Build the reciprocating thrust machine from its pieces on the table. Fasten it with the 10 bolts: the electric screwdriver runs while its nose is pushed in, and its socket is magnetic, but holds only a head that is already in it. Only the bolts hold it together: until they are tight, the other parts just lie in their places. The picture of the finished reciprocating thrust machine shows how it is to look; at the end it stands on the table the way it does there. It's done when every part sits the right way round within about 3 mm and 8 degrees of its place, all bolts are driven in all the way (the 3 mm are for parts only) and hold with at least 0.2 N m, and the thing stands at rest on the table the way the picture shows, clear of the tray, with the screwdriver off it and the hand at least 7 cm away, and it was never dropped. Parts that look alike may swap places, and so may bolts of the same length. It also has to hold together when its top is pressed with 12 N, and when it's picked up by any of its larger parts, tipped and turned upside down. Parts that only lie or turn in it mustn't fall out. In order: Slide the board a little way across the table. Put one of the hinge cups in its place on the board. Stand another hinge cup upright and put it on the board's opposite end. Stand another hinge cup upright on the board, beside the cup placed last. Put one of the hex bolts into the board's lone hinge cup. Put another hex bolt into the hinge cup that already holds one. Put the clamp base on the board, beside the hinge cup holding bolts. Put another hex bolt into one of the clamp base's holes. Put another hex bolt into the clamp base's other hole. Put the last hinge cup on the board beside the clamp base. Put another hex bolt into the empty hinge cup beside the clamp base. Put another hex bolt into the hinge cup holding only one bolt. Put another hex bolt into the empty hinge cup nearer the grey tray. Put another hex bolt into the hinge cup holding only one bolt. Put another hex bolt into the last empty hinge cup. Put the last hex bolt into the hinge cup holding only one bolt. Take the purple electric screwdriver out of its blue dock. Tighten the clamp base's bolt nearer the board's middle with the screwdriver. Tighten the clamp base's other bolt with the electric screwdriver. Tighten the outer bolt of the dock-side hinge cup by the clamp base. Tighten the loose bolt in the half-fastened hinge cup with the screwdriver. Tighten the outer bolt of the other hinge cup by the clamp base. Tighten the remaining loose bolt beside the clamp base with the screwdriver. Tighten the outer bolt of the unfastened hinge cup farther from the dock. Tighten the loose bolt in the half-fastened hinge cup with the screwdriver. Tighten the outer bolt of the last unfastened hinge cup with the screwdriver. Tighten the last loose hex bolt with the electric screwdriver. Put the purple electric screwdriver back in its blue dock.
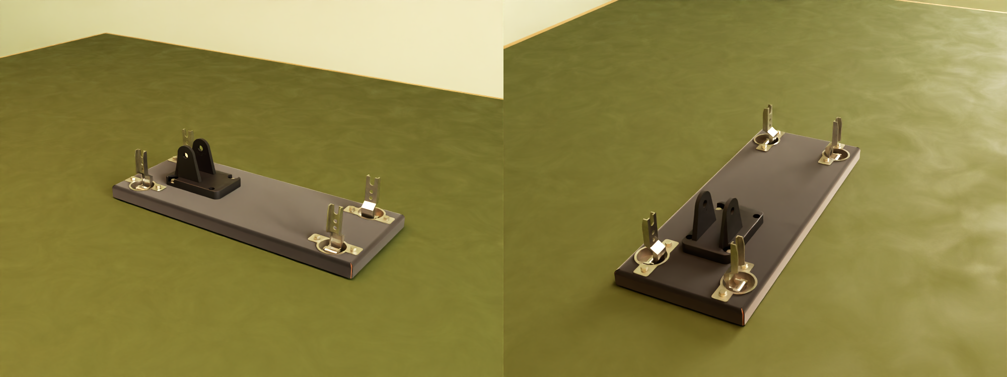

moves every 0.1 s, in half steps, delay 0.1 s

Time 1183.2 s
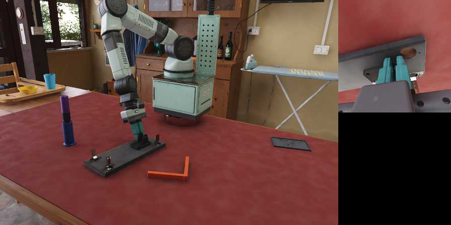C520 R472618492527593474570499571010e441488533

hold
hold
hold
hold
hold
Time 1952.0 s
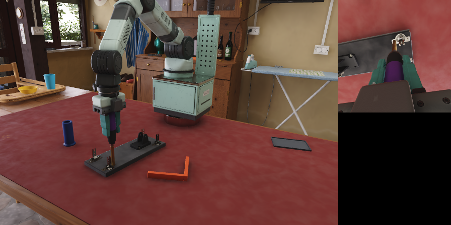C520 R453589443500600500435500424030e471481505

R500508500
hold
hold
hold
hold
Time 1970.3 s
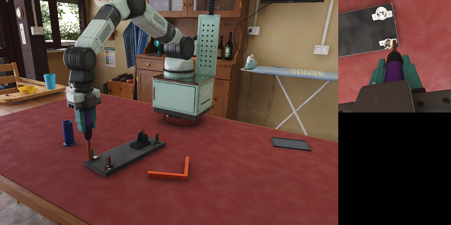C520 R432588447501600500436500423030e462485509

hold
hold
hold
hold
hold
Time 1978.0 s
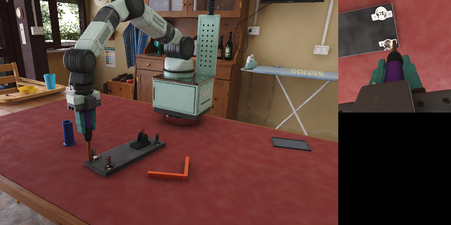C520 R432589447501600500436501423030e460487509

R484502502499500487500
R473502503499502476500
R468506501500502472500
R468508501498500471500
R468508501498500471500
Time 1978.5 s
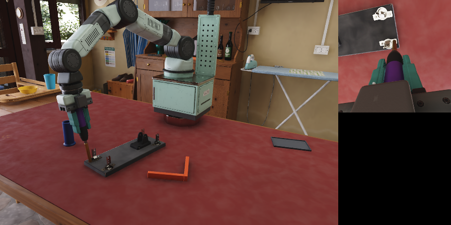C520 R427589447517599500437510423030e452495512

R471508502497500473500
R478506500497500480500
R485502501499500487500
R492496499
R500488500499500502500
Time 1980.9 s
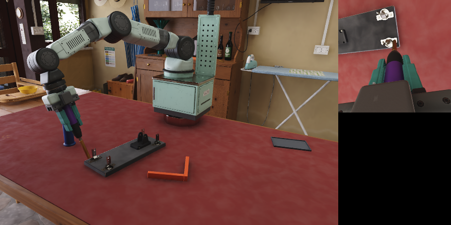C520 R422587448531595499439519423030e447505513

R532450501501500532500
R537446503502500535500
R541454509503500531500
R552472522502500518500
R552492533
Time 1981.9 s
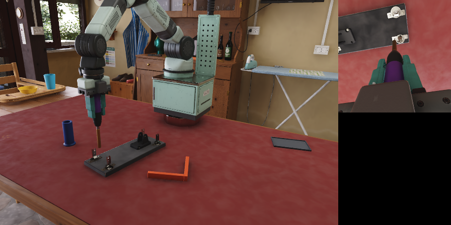C520 R439579454501600500436501423030e465474516

R500508500
hold
R500502500
R498500499
hold
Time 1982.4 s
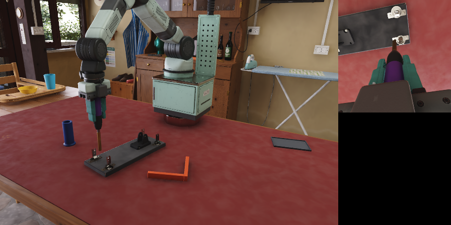C520 R439581454501600500436501423030e465475515

hold
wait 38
R499502502
R499506502
R497508503
R497508503498502499500
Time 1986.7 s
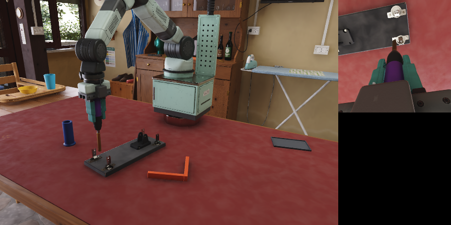C520 R439582454501600500436501423030e464476515

R497508503
R497508501
R497508501
R497508501
R500508500
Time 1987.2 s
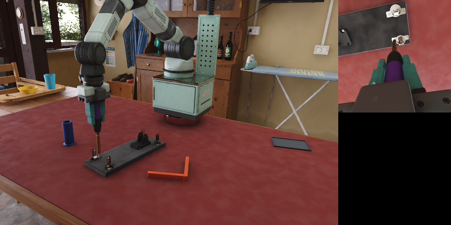C520 R438585455501600500435500424030e463477515

R500506500
R500506500
R500504500
R500504500
R501504498
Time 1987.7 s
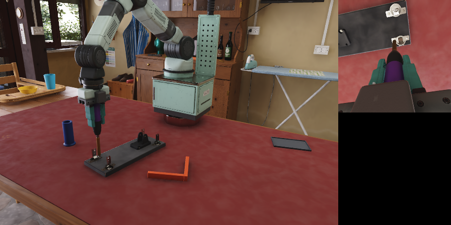C520 R438587455501600500435500424030e463478514

R496502499501500498500
R494502500500500494500
R490502498501500492500
R490502498501500492500
R489500500500500494500
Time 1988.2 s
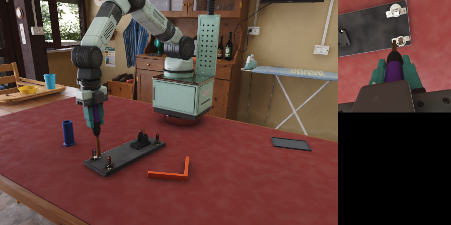C520 R437587455505600500436504424030e460480514

R491500501498500493500
R492502503496500494500
R493502506495500496500
R493500506495500496500
R493502508493500495500
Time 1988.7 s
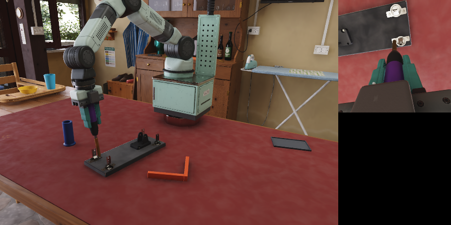C520 R434587455512599499436506424030e456482517

R493502508493500495500
R493502508493500495500
R494502504497500497500
R494502500501500496500
R491502495505500493500
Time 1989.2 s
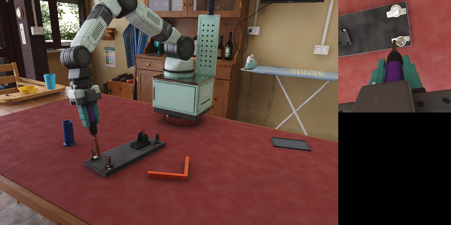C520 R433588457517598493436506423030e452483521

R491502495505500493500
R493502497
R496502499
R496502500500500500500
R496504500
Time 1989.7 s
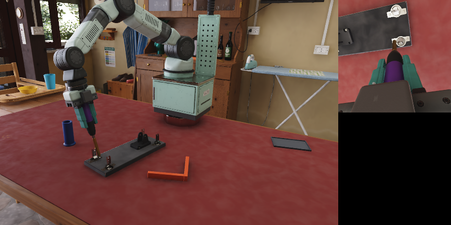C520 R431588456522598496437511423030e450487520

hold
R500504500
R502504501
R503504499
R504502500500500504500
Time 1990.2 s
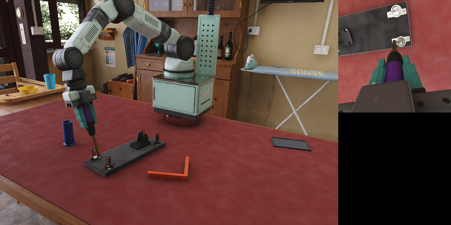C520 R431588456523597496437511423030e450487520

R509502499502500505500
R511502498502500507500
R511502498502500507500
R511502498501500509500
R511502500501500509500
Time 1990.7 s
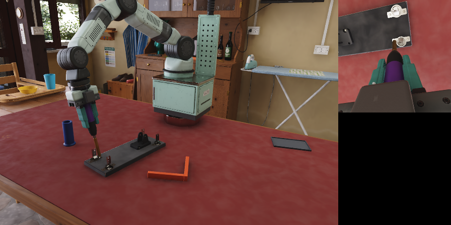C520 R433588456518598497436509423030e452485519

R513500499502500507500
R511500498502500507500
R511500498502500507500
R511500498502500507500
R511500498502500507500
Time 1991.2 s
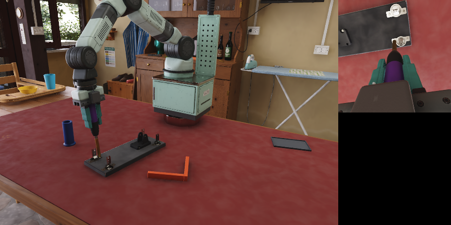C520 R435588455509600498436504424030e457481517

R511500500502500507500
R511500500502500507500
R509500499502500507500
R504502500
hold
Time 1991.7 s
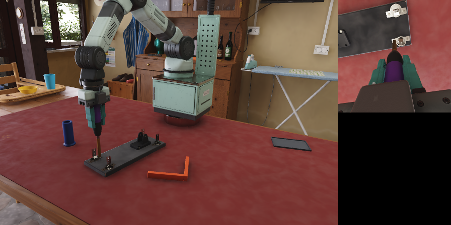C520 R438588455501600499435500424030e463478514

hold
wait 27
R502504501
hold
R500506500
hold
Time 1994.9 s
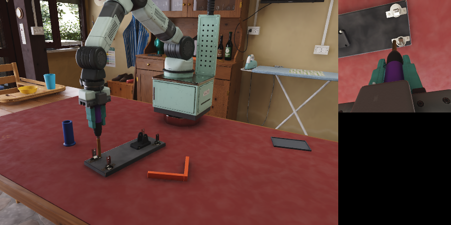C520 R438588455501600499435500424030e463478514

hold
R502506501
hold
hold
R500506500
hold
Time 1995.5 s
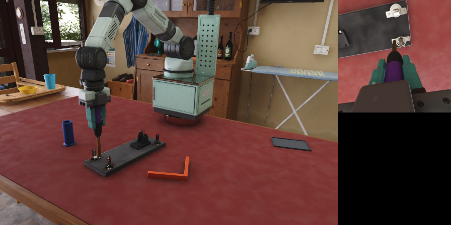C520 R438588455501600499435500424030e463478514

hold
R502506501
hold
hold
R500506500
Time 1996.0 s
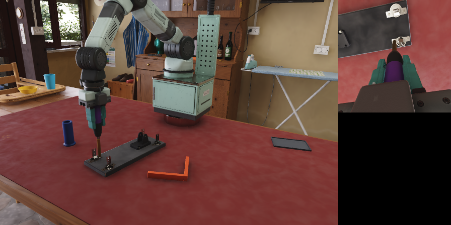C520 R438588455501600500435500424030e463478514

hold
hold
R502506501
hold
hold
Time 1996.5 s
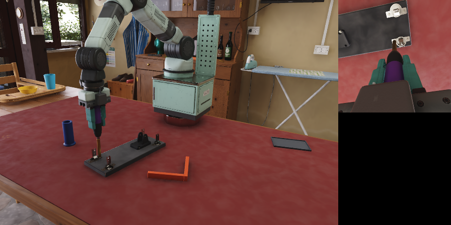C520 R438589455501600500435500424030e463478514

R500506500
hold
hold
R502506501
hold
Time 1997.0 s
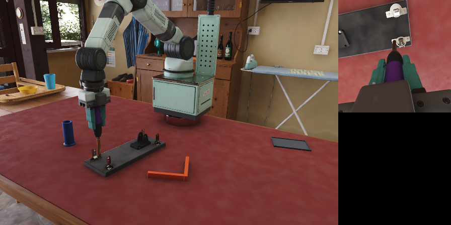C520 R438589455501600500435500424030e462479514

R502506501
hold
R500508500
hold
hold
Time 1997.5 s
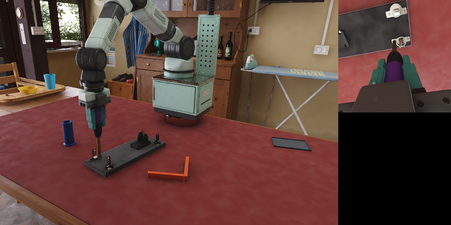C520 R438589455501600500435500424030e463479514

hold
hold
hold
hold
R502506501
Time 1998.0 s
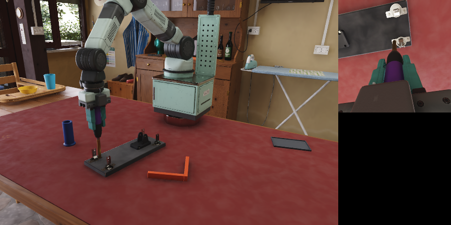C520 R438589455501600500435500424030e462479513

hold
R499506502
hold
hold
R502508501
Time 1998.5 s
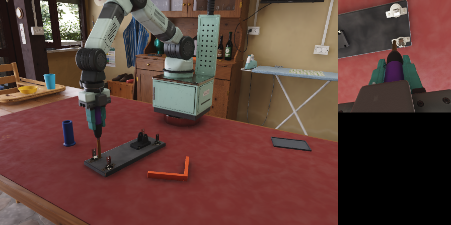C520 R438589455501600499436500424030e462479514

hold
hold
hold
hold
hold
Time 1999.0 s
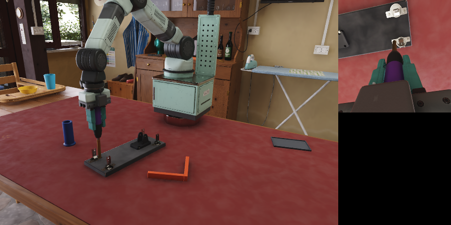C520 R438589455501600499435500424030e462479513

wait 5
R499506502
R498502510493500497500
R497500520482500495500
R494500528474500494500
R494502532472500494500
